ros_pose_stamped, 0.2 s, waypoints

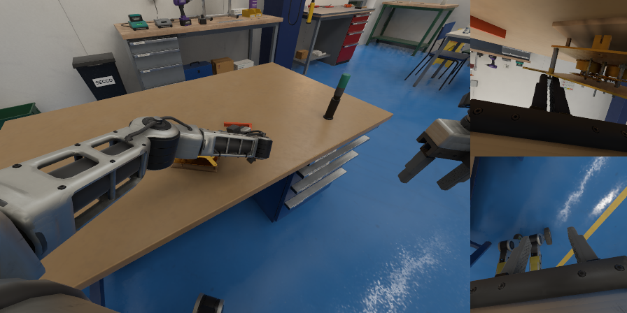R 419 -300 212, 0 1 -100, -1 -100 -1, 60. L 618 201 85, 53 79 -31, -83 56 0, 6. Base. Head 14 45. Camera 118 19 494, 69 17 -71, 24 -97 0
right_pose: {position: {x: 0.4193, y: -0.3002, z: 0.2122}, orientation: {x: -1.000, y: 0.003, z: -0.001, w: 0.003}}
right_gripper: {position: 0.0601}
left_pose: {position: {x: 0.6182, y: 0.2013, z: 0.0855}, orientation: {x: -0.378, y: 0.716, z: 0.274, w: 0.518}}
left_gripper: {position: 0.0061}
base: {forward: 0.0000, left: 0.0000, turn_left: 0.000}
head: {pan: 0.239, tilt: 0.786}

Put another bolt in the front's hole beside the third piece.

right_pose: {position: {x: 0.4199, y: -0.3001, z: 0.2120}, orientation: {x: -1.000, y: 0.003, z: -0.001, w: 0.003}}
left_pose: {position: {x: 0.6190, y: 0.2043, z: 0.0840}, orientation: {x: -0.376, y: 0.720, z: 0.272, w: 0.516}}
left_gripper: {position: 0.0005}
